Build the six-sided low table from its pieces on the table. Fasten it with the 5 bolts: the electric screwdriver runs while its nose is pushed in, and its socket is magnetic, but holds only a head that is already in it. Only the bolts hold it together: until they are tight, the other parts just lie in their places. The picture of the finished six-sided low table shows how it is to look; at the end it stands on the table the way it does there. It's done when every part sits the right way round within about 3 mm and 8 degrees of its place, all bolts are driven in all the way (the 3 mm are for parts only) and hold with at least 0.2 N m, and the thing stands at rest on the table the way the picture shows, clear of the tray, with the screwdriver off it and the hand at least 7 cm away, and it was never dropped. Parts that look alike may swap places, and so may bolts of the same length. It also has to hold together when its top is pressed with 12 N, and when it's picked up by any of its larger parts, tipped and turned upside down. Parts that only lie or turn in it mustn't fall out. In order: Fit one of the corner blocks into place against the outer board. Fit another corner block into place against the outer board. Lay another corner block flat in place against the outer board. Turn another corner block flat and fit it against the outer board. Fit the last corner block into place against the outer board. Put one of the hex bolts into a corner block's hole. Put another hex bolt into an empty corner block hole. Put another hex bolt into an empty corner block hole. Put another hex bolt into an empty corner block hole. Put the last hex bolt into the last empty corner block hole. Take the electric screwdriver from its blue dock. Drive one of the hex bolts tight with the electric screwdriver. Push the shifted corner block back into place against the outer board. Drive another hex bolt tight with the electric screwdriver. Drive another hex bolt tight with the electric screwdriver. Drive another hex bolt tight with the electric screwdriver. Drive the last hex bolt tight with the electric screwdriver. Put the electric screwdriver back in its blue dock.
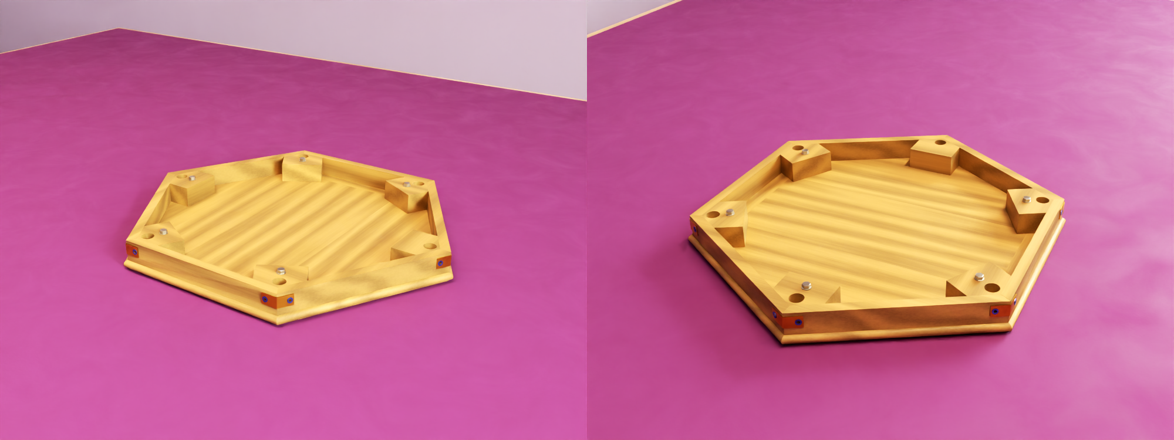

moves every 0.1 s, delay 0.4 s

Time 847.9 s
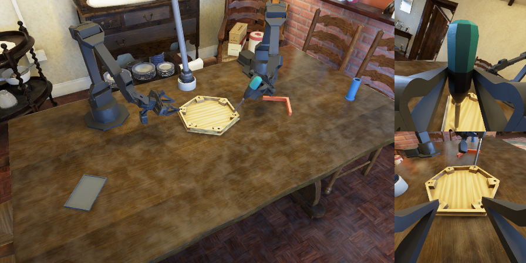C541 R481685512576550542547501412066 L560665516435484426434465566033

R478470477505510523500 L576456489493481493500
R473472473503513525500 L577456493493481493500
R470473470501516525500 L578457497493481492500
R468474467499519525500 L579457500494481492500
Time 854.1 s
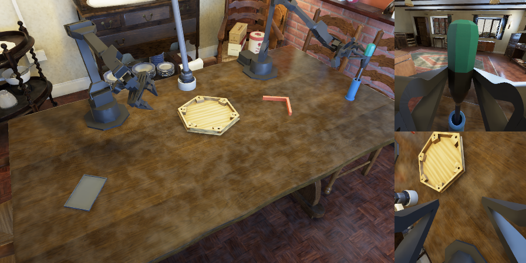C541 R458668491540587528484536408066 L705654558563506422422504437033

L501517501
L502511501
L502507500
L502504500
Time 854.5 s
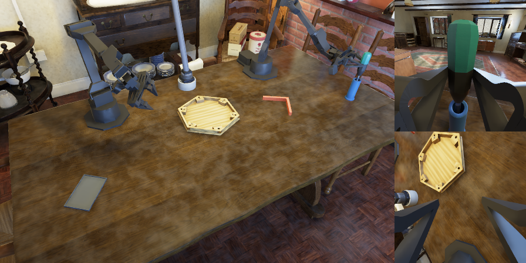C541 R458668491540587528484536408066 L705665559563506422422504437033

L501502500
L501499500
hold
L501496501498499499500
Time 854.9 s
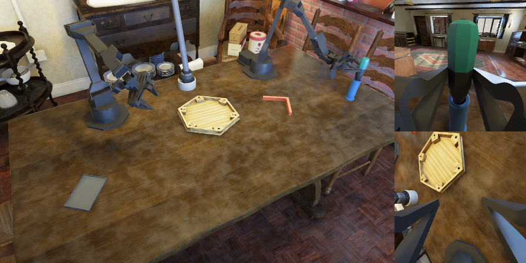C541 R458668491540587528484536408066 L705670559563506422422504437033

hold
hold
hold
L501496501
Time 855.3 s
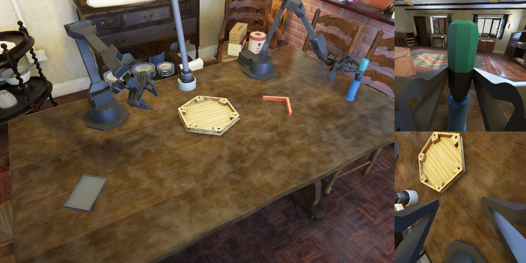C541 R458668491540587528484536408066 L705671558563505422422503438033

L501495501499500498522
L501492501
L501490501
L501490501499500498500
hold
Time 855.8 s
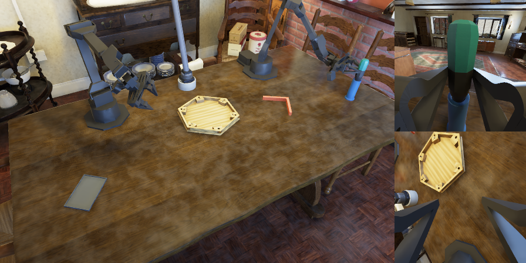C541 R458668491540587528484536408066 L705671558563504422422503437040

hold
hold
hold
hold
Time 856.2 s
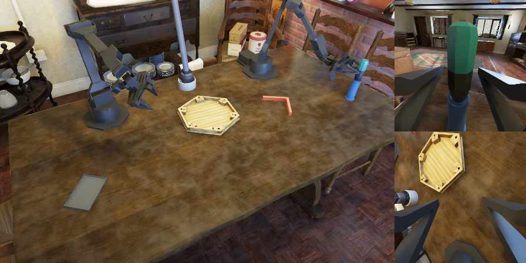C541 R458668491540587528484536408066 L705671558563505422422503438055

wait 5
L501489502
L496486506498500497500
L489481512
L480479521
L474475528497500496500
L473472533498500496500
L474470533
L479469528499500497500
L483471521
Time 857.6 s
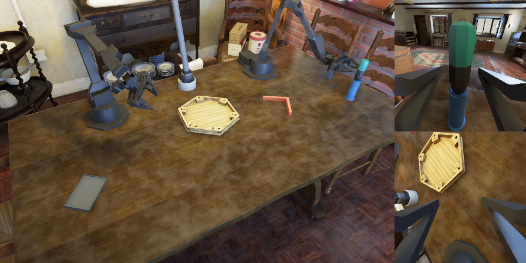C541 R458668491540587528484536408066 L701671563562505422422503438055

L489477513
L493483508
hold
hold
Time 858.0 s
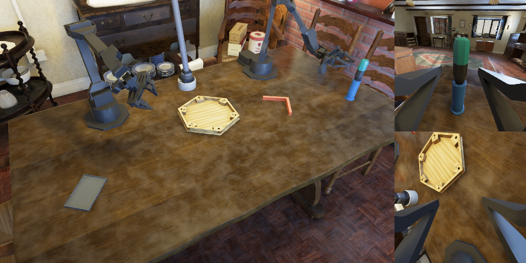C541 R458668490540587528484536408066 L694666571562505422422503438055

hold
hold
hold
hold
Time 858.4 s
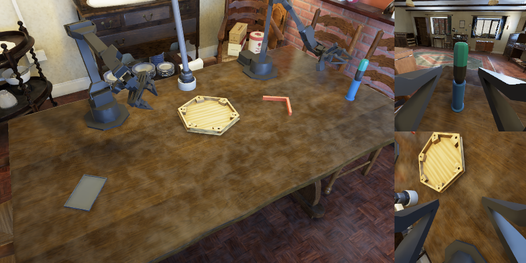C541 R458668490540587528484536408066 L693665573562505422422503438055

hold
hold
hold
hold
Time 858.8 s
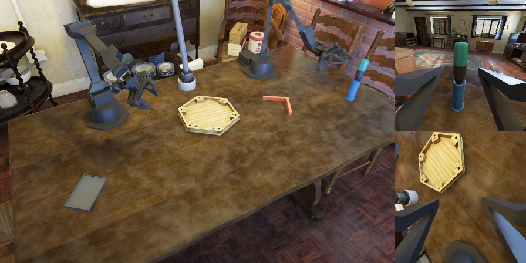C541 R458668490540587528484536408066 L693665573562505422422503438055

hold
hold
